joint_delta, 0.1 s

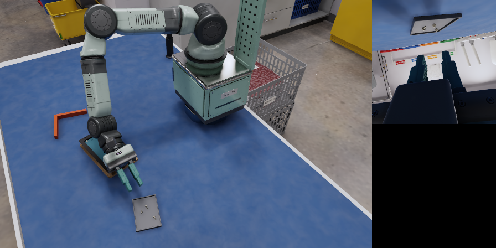R joints 16 76 34 98 59 35 25, 444 252 832, -7 89 -45, -100 -8 0, 26. Camera 574 795 1602, -37 -62 -69, -86 51 0

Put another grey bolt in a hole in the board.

R474525523495530449481500
